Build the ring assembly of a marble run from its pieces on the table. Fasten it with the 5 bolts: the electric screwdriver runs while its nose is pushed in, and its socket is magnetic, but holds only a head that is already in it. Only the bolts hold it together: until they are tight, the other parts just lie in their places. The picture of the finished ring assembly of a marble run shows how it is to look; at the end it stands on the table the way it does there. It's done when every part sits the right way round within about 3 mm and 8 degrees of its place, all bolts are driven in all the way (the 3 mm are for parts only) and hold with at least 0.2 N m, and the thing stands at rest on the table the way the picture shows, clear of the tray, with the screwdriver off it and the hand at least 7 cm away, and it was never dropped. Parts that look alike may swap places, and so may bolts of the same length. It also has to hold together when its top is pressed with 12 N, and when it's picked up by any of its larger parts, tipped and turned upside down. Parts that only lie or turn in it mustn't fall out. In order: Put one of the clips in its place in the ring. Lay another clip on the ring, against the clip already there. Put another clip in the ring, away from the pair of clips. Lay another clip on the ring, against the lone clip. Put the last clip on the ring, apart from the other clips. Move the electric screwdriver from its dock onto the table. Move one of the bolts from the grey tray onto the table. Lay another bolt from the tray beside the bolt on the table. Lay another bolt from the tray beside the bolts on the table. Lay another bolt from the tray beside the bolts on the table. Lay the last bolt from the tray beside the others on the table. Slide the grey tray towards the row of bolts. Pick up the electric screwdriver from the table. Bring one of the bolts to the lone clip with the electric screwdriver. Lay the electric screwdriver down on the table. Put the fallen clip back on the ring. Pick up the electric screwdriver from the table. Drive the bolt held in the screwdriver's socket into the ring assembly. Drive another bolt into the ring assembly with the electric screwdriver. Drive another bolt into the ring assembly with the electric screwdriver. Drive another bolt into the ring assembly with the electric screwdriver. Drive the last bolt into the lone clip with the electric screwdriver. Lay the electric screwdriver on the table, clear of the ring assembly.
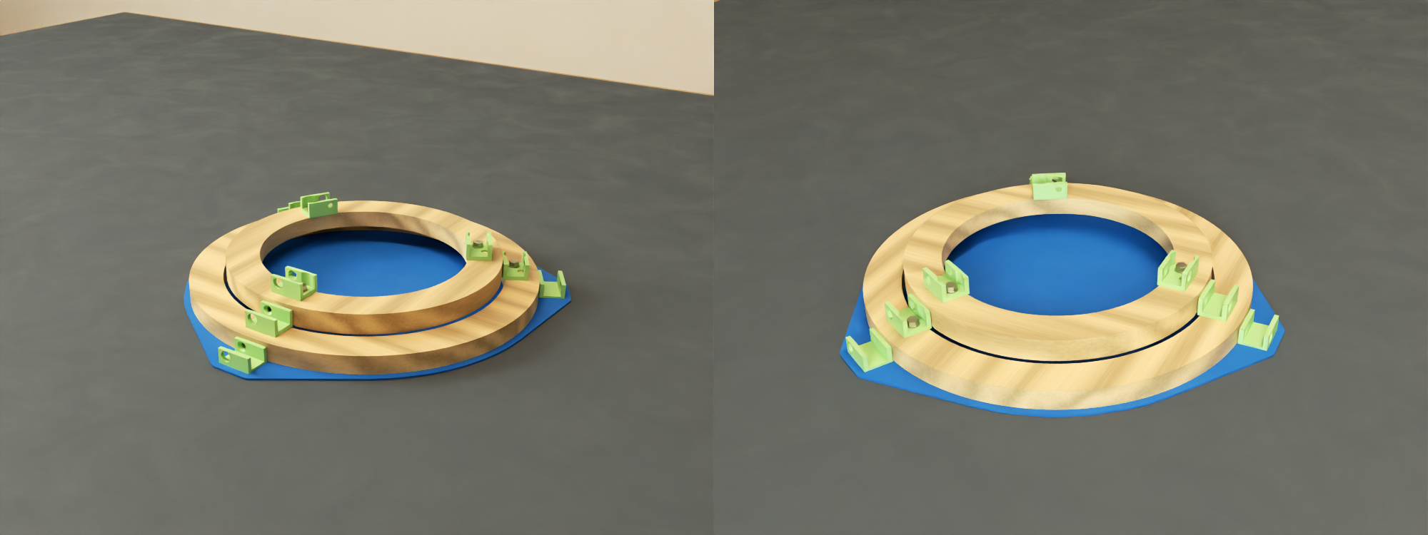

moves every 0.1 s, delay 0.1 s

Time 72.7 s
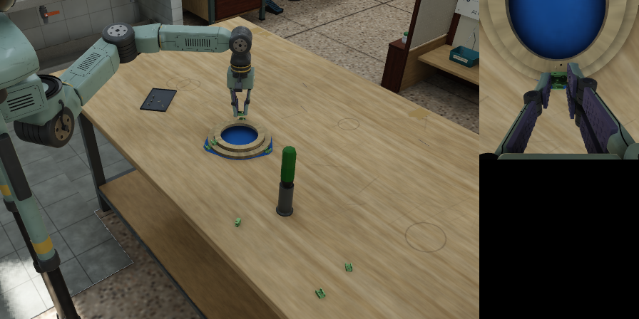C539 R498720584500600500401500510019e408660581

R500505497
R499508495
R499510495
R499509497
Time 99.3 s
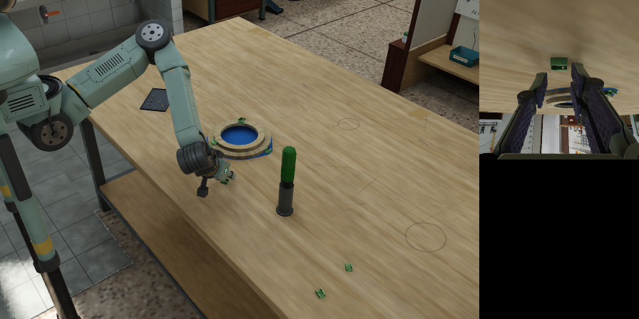C539 R487730512527573562408500540030e440645549

R499499498489500505500
R498499497484500507500
R498500496480500509500
R498500496477500510500
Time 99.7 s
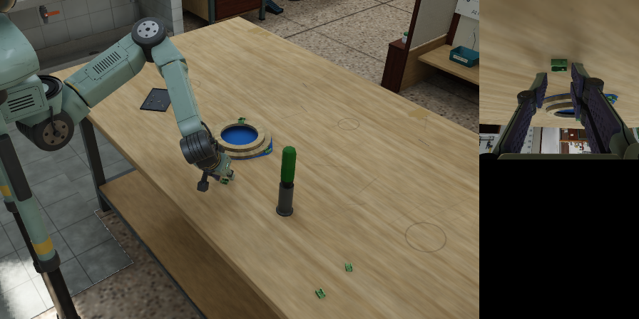C539 R486729511521585548408500540030e433646558

R498500497476500510500
R498500497476500510500e478526530
R499501497478500509500
R499503497481501508500
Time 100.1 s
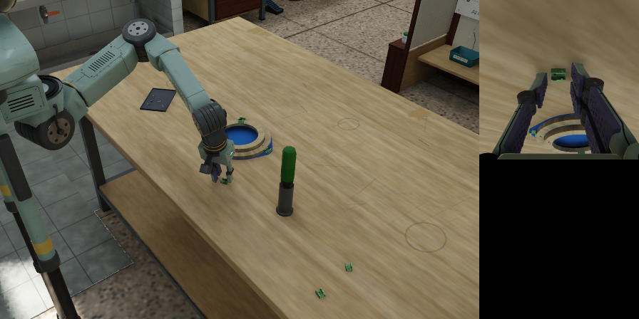C539 R485729509508598518408500540030e425655570

R500505498486501506500
R500507499491500504500
R499507499
R499506499
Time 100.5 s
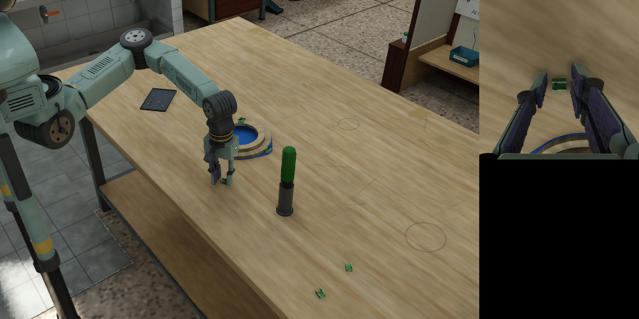C539 R485731508500600500409500540030e422662573

hold
hold
hold
hold
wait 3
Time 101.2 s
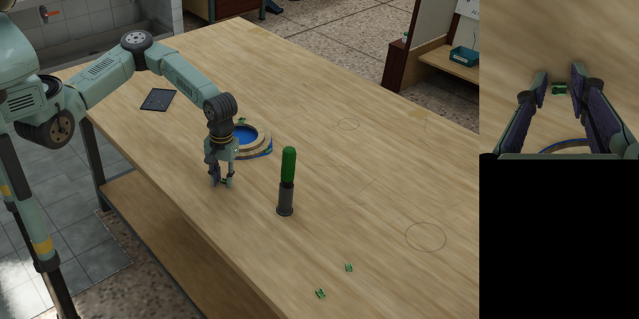C539 R485732508500600500409500540030e422662573

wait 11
R500500500500500500482
hold
hold
hold
hold
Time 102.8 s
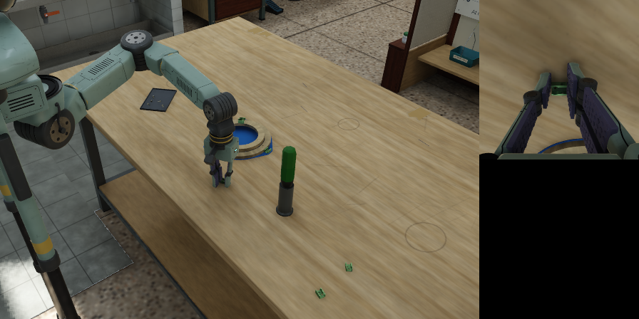C539 R485732508500600500409500540020e422662573

hold
R500500500500500500492
hold
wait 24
R500497501
